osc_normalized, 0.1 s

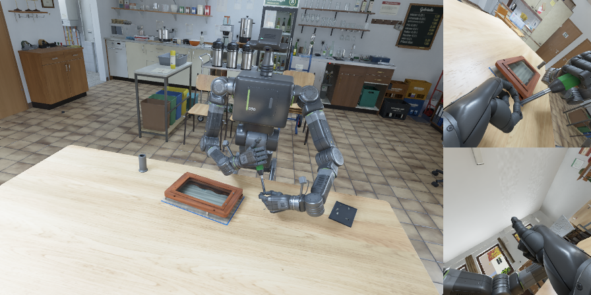R 331 82 263, -42 87 27, 80 21 56, 0, tips 66 95 80, 22 43 72, 6 38 69, -11 36 68, -27 37 71. L 416 92 87, -79 -53 -30, -59 79 16, 0, tips 18 -43 106, 21 -51 108, 6 -45 63, -10 -43 56, -22 -42 51. Base. Camera 1392 79 779, -87 -17 -45, -23 97 7

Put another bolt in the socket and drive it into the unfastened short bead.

[0.001, -0.004, 0.005, 0.000, 0.000, 0.000, 1.00, 0.000, 0.000, 0.000, 0.000, 0.000, 0.000, 0.000, 0.000, 0.000, 0.000, 0.000, 0.000, 0.000, 0.000, 0.000, 0.000, 0.000, 0.000, 0.000, 0.000, 0.000, 1.00, 0.000, 0.000, 0.000, 0.000, 0.000, 0.000, 0.000, 0.000, 0.000, 0.000, 0.000, 0.000, 0.000, 0.000, 0.000, 0.000, 0.000, 0.000]
